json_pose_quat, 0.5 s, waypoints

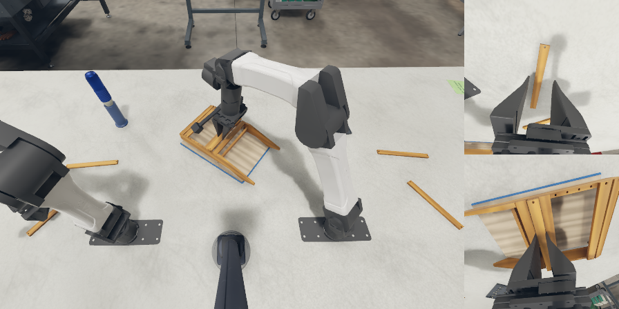R 347 28 841, 5 5 -100, 60 80 7, 15. L 106 551 796, 5 0 -100, 59 81 3, 44. Camera -90 -1 1392, 55 -1 -84, -2 -100 0
{"right": {"position": [0.347, 0.028, 0.841], "rotation": [0.015, 0.314, 0.949, 0.031], "gripper": 0.015}, "left": {"position": [0.106, 0.551, 0.796], "rotation": [0.022, 0.308, 0.951, 0.008], "gripper": 0.044}}

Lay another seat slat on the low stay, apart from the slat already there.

{"right": {"position": [0.346, 0.027, 0.837], "rotation": [0.013, 0.314, 0.949, 0.028], "gripper": 0.011}, "left": {"rotation": [0.022, 0.308, 0.951, 0.007]}}
